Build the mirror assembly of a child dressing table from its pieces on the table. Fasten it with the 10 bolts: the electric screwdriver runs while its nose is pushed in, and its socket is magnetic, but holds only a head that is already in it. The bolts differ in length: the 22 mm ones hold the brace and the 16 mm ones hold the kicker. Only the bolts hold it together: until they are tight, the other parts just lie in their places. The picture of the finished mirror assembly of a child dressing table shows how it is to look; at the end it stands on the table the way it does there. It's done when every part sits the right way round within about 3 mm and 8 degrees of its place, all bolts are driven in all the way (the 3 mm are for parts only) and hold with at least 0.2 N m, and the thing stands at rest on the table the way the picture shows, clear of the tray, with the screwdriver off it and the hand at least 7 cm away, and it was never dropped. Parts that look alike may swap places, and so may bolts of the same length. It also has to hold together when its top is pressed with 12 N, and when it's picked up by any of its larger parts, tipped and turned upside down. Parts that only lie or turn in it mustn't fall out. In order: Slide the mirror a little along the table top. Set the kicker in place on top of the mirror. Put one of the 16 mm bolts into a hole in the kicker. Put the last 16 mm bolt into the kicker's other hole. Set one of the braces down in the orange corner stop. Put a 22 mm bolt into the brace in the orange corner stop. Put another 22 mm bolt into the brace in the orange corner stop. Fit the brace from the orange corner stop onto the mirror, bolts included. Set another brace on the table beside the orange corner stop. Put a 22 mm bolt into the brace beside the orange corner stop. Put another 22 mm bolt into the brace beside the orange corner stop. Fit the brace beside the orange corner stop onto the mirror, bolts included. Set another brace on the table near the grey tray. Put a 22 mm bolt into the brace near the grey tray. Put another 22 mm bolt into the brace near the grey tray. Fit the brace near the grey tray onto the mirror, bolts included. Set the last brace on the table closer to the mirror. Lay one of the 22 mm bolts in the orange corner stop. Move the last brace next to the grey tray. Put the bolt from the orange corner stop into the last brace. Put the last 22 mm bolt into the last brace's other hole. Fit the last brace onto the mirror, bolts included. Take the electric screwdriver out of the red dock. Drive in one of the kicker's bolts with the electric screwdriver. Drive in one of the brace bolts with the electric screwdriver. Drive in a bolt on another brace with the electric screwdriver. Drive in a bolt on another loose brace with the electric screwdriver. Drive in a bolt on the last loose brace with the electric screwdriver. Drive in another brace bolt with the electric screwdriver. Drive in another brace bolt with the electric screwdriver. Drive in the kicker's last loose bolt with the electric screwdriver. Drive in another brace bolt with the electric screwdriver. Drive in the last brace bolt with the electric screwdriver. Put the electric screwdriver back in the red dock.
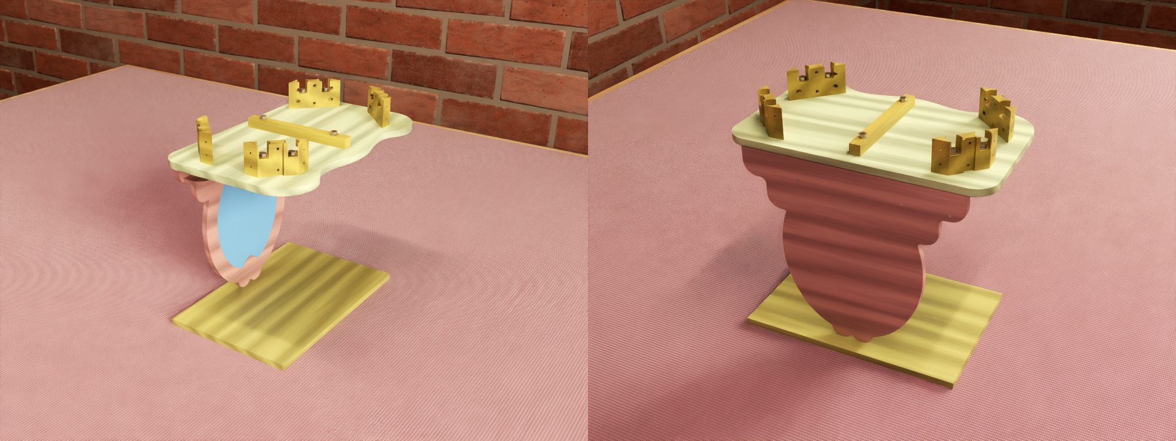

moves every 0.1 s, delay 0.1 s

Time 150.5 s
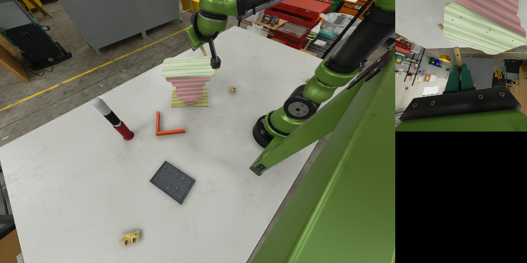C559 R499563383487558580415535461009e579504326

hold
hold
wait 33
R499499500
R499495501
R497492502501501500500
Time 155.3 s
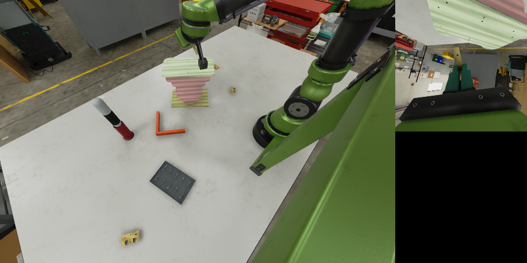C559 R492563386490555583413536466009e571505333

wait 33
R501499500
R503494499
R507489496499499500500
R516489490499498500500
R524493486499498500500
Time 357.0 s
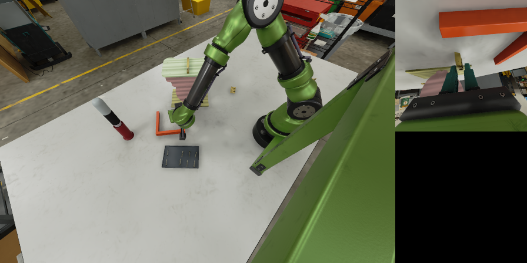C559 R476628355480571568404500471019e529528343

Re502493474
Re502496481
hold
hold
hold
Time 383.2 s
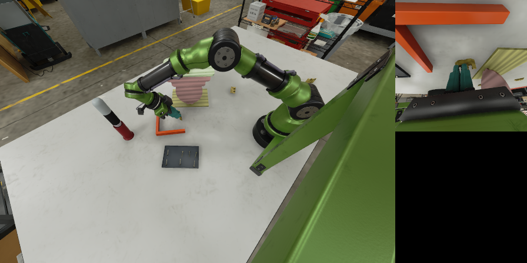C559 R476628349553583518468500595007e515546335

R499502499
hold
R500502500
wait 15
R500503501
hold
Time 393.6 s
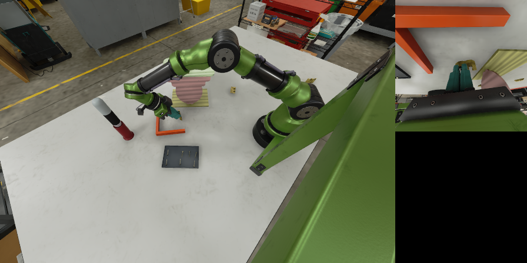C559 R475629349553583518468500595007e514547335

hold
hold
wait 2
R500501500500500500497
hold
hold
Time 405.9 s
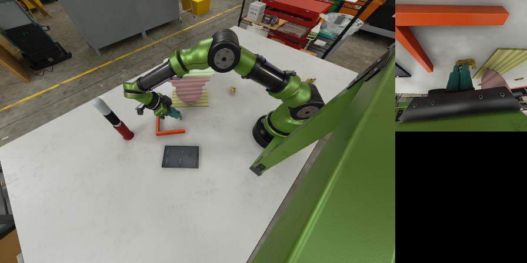C559 R475627349553583518468501595006e515546335

R507462496483501502500
R512458493476502504500e525470525
R520458490474502508500
R527461488474501511500
R533466488475501513500
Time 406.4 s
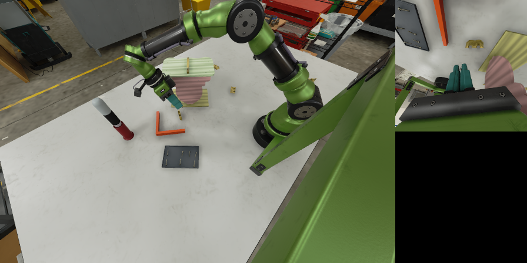C559 R481607346547587488468529590006e527531344

R538473488477501516500
R542482487479502519500
R543490487481502521500
R543499488484501523500
R541508490487501524500
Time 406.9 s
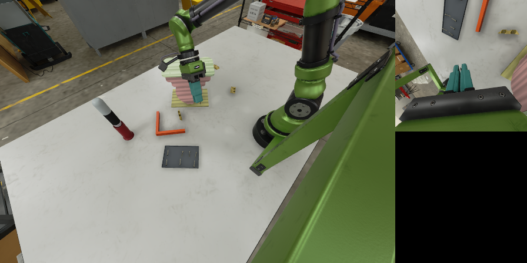C559 R502595340518585451456551573006e557511345

R534520492491502524500
R524530495494502524500
R510537499497501525500
R497540502500501525500
R486540504503501525500
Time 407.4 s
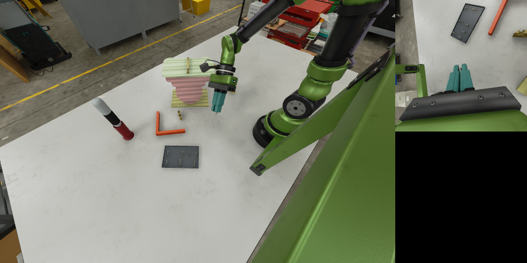C559 R516607336479576438436537567006e571506341

R480538506505501524500
R480534506507501521500
R484528506507502516500
R490522504505501509500
R495518502
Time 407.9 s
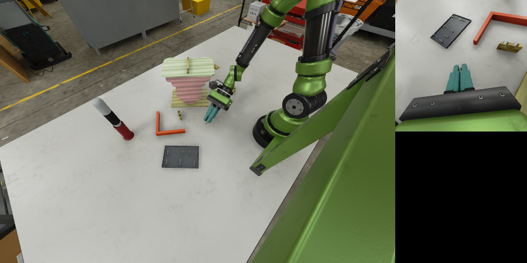C559 R508626338449566445429504570006e562515361

R498513501501500501500
R499509501
hold
hold
hold
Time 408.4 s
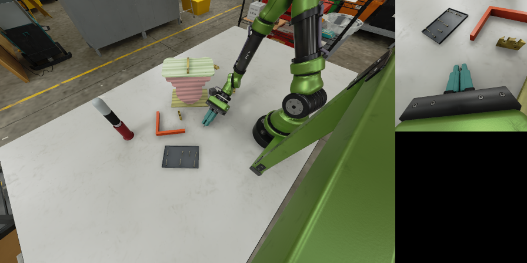C559 R507633339447565446429500570006e558520367

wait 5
R500501500500500500507
hold
hold
hold
R500500500
hold
hold
hold
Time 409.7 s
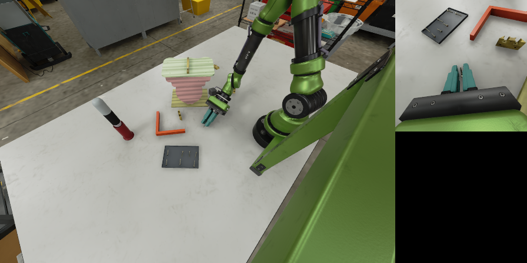C559 R507633339447565446429500570013e558520368

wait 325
R500496500
R500492500
R501487502499497501500
R503485503498494502500
R503492503499495501500
R503503502499496501500
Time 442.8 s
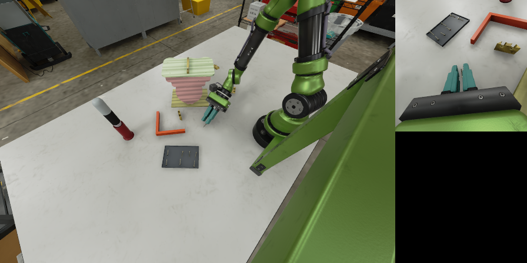C559 R507628340448564443426500567013e561517364

R502509501
R501509500
R500506500
R500502500
hold
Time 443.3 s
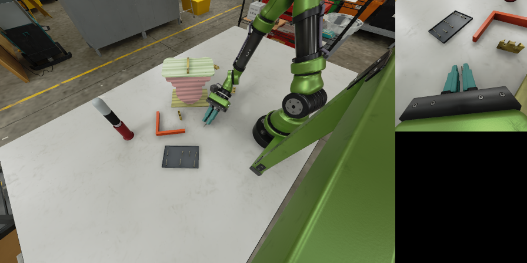C559 R508631340450563441424500565013e559520368

hold
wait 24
R500501500
R500503500
R499505500
R499505500
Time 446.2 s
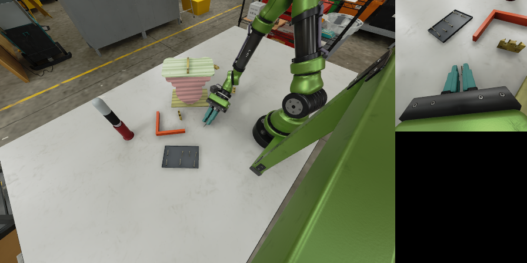C559 R508631340450563441424500565013e559520369

R499504500
hold
R500501500
hold
R500500500500500500497
R500500500500500500497
R500500500500500500497
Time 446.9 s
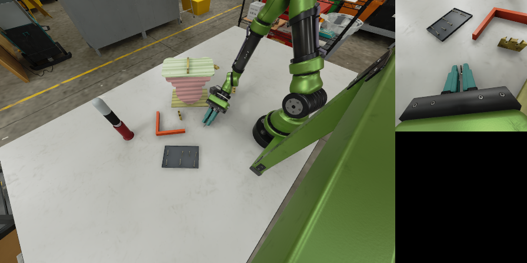C559 R508633340450563441424500565013e558522370

R500500500500500500497
hold
R500500500500500500497
hold
hold
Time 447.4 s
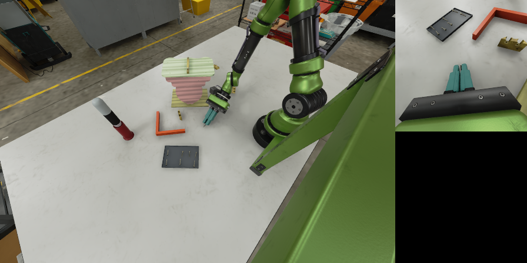C559 R508633340450563441424500565006e558522370

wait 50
R500499500
R500495500
R501491500500501498500
R504492500499503495500
R507494500498505490500
R510495500498507484500
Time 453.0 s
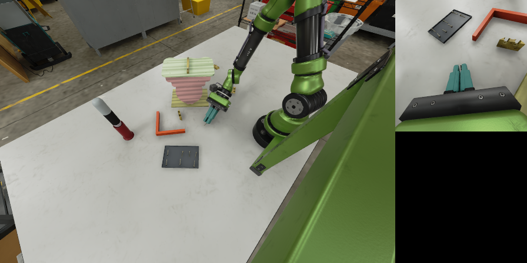C559 R509630340451565442426505567006e560519366

R511495499498509479500
R510493497498511478500
R507490495499511480500
R503487492501509482500
R498485490502506483500
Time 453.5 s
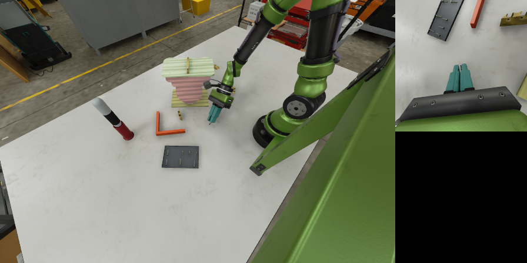C559 R514626339468579447445530578006e561511352

R492483487504502484500
R486481484505497485500
R479480482507490486500
R472481483509485486500
R464485488511481485500
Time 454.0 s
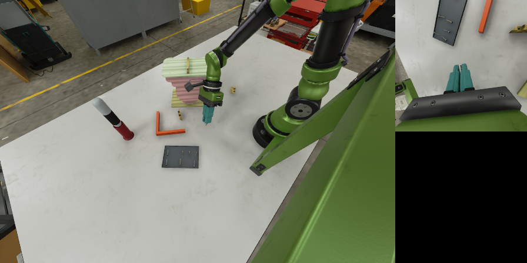C559 R506616331495590456449536578006e562508339

R459490496513481484500
R457498507515487483500
R458504519517494483500
R462510529519502484500
R468514536520509485500
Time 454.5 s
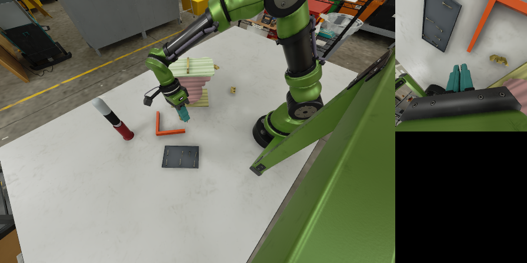C559 R485613334532593483443533576006e537520338

R477515537521514487500
R485514535521516489500
R490513530520515491500
R493512524518514493500
R496512516514510495500
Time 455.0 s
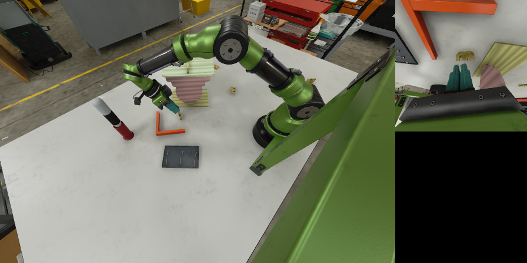C559 R475621351551586507471510595006e518541335

R498513510509506497500
R499512504
R500510502
hold
R500502500
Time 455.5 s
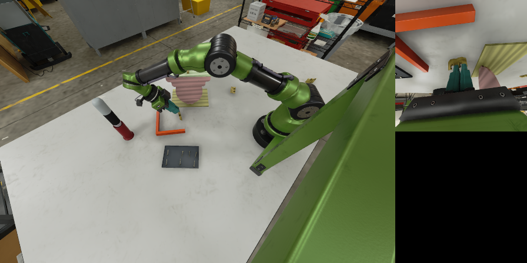C559 R474626355555583512479500598006e513549334

hold
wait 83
R500501501
R500503501
R500503500
R500503500
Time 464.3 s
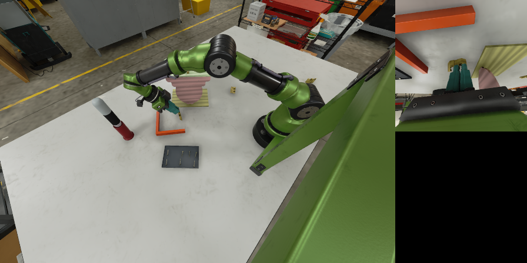C559 R474627355555583512479500598006e513550334

R500503500
R500502500
R500501500
hold
hold
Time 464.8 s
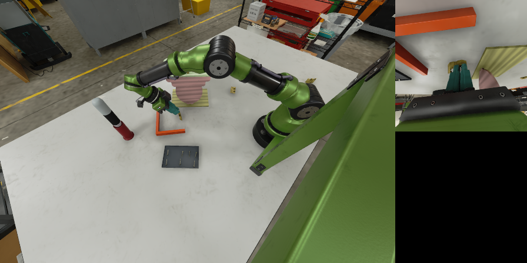C559 R474628355555583512479500598006e513550334

hold
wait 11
R500500500500500500504
hold
hold
hold
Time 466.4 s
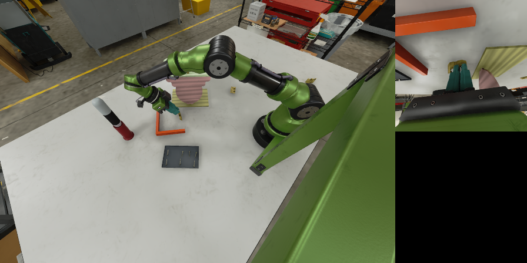C559 R474628355555583512479500598008e513550334

hold
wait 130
R500500500500500500505
R499496499
R498491499
R501488495497498503497
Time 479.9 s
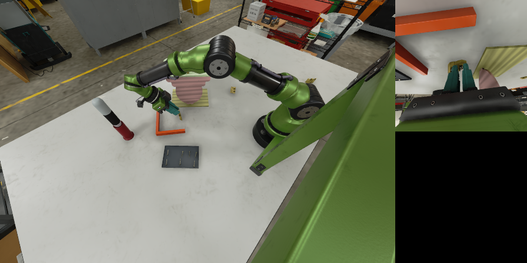C559 R474628355555583512479500598015e513550334

R507488490494495506500
R515491485489491509500
R520493480485486513500e534453509
R523495477482484516500
R524496476481484516500
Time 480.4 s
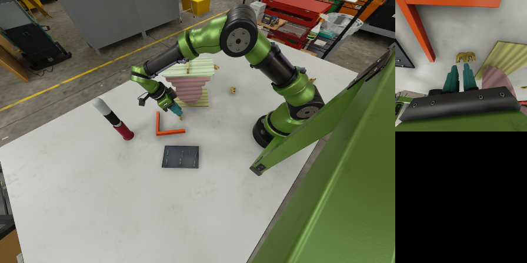C559 R479623349542591505465511593015e523533335

R524496477482484515500
R524496477482484516500
R524496476481484516500
R525497475481484515500
R524497473481484515500
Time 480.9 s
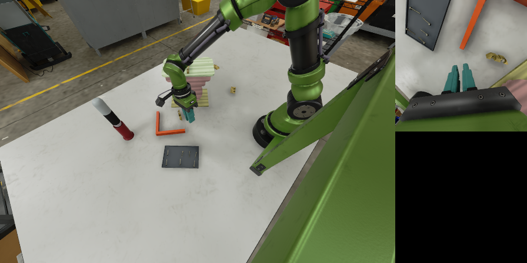C559 R492620336515597480434525571012e544516341

R523498471482484515500
R516500468482485515500
R507503465482485515500
R494505465481484516500
R484505468481484516500
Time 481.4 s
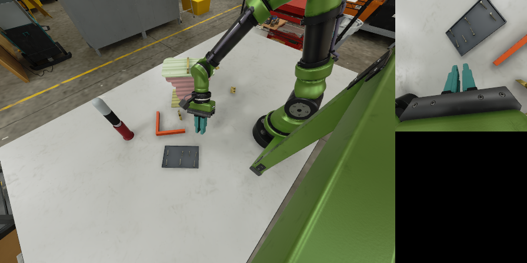C559 R502620319498587451411521539012e554512346

R478507472482484516500
R478509474482485515500
R482512481486488511500
R487515489492493507500
R493515495496497504500
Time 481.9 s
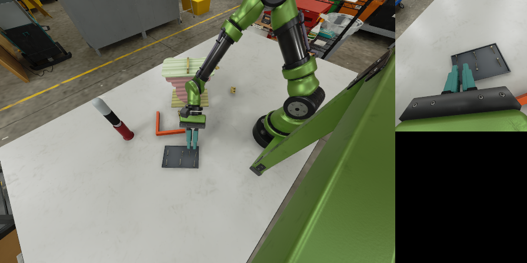C559 R492625305495566425400503509012e542527363

R498512498
R499507500500500500500
hold
hold
hold
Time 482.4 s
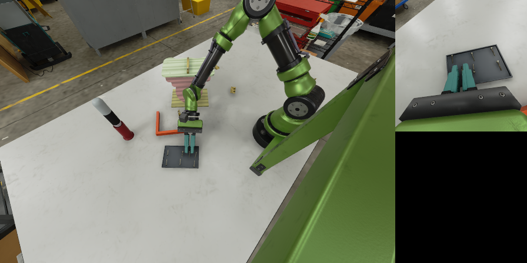C559 R490630303495563422400500506012e537533366

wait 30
R500501500
R500503500
R500505500
R500505499
R500504499
R500502500
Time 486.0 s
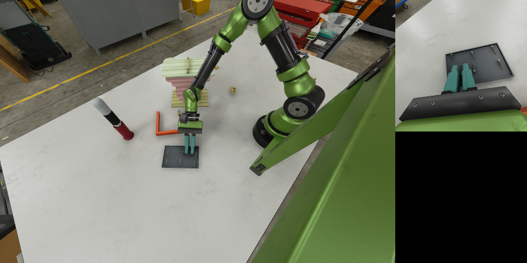C559 R490632303496563422400500506012e537534367

hold
R501501500500501500497
hold
hold
hold
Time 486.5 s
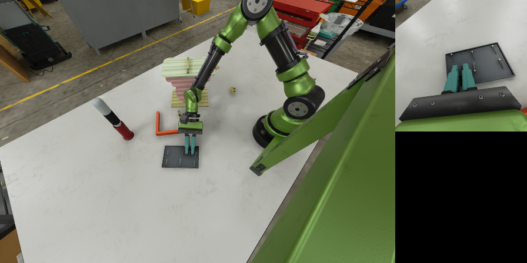C559 R490632303495563422400500507012e537534367

R500501500500499500497
hold
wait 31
R500500500
R500495500
R499489500502501500500
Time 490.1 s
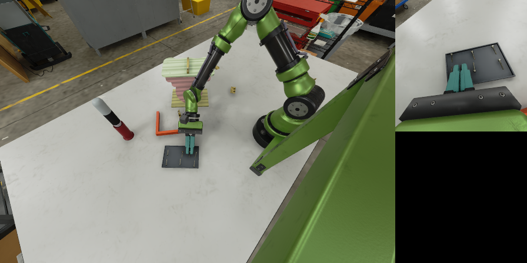C559 R490632303495563422400500506006e537534367

R498485504506502498500
R497485509512503496500
R495488516518504494500
R494490521523505493500
R492492525526506493500
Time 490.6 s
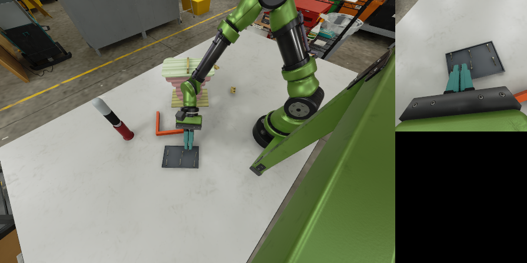C559 R489625307496575434401504511006e541523356

R491494528526507493500
R490495529526507492500
R490496529526506492500
R490497530526506492500
R491498531526507492500
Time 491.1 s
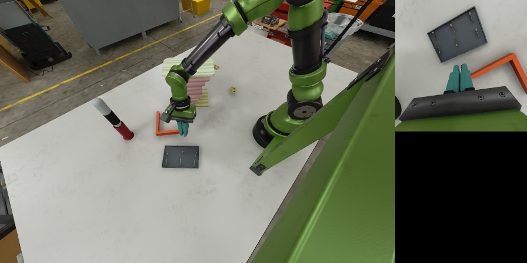C559 R484622322503597477404509526006e543516337

R492498531527507492500
R491498531527506492500
R491500530526506492500
R492502529525506493500
R494502525523505494500
